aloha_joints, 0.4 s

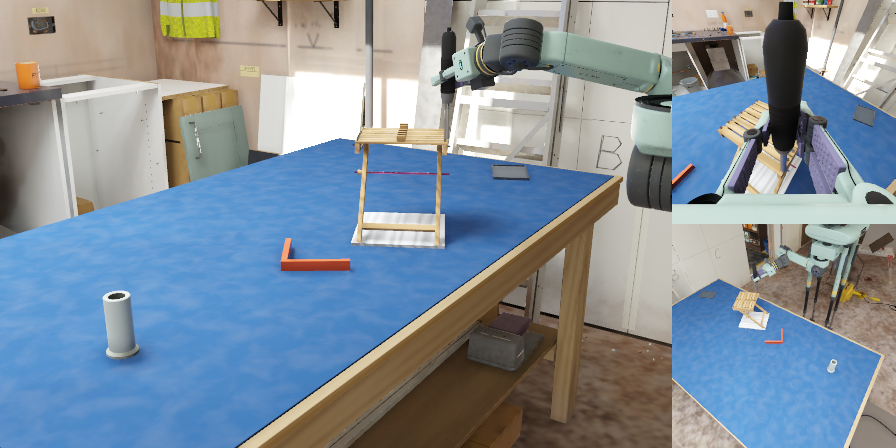R joints 92 97 -66 130 -135 78 70, 724 -265 333, 81 -47 -34, -50 -87 2, 28. Torso joints 607. Base. Camera 27 1085 529, 56 -77 -32, -81 -58 -1
[1.607, 1.688, -1.156, 2.271, -2.356, 1.365, 1.219, 0.23, 0.607, 0.000, 0.000, 0.000]

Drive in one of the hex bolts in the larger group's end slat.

[1.447, 1.413, -0.990, 2.254, -2.464, 1.580, 0.981, 0.01, 0.598, 0.000, 0.000, 0.000]
